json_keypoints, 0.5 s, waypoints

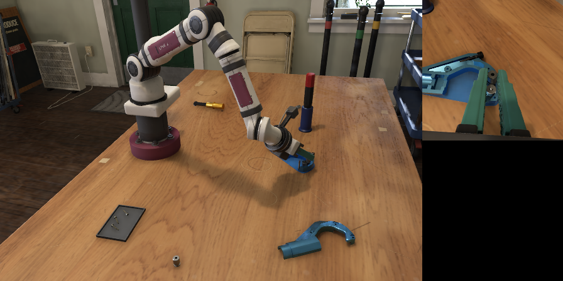R 501 -15 48, 49 61 -62, 78 -62 0, 13. Camera 508 -885 581, -29 82 -49, 95 30 -5
{"arm": {"points": [442.6, -88.5, 123.1, 487.9, -4.8, 48.2, 513.9, -25.3, 48.3]}}

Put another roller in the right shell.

{"arm": {"points": [443.3, -89.3, 112.9, 492.9, -8.8, 38.3, 508.9, -21.3, 38.1]}}
